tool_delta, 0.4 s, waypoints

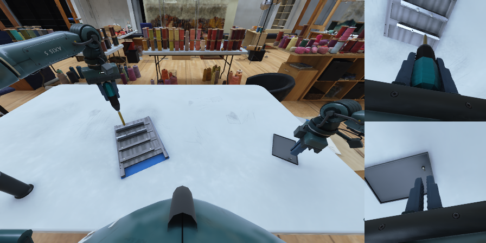R 462 424 289, 0 100 1, -54 1 -84, 7. L -298 265 455, -1 100 0, -84 0 -54, 34. Base. Head 0 42. Camera 481, 0 67 74, 100 0 0

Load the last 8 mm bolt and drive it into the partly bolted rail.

R489497517500500514501 L500499499500500500467 B500500500
